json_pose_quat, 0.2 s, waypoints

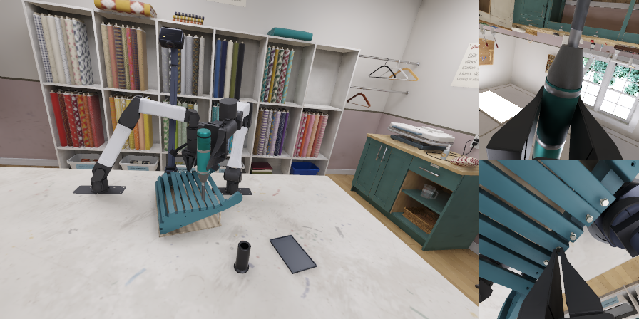R 39 86 107, -5 5 -100, -48 -88 -1, 5. L 423 143 302, 85 -48 -20, 49 87 -2, 37. Camera 990 135 556, -91 18 -37, 15 98 11
{"right": {"position": [0.039, 0.086, 0.107], "rotation": [0.015, -0.968, 0.247, 0.032], "gripper": 0.005}, "left": {"position": [0.423, 0.143, 0.302], "rotation": [0.609, 0.188, 0.752, -0.168], "gripper": 0.037}}

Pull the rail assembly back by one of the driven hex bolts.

{"right": {"rotation": [0.015, -0.968, 0.248, 0.031], "gripper": 0.000}, "left": {"gripper": 0.027}}
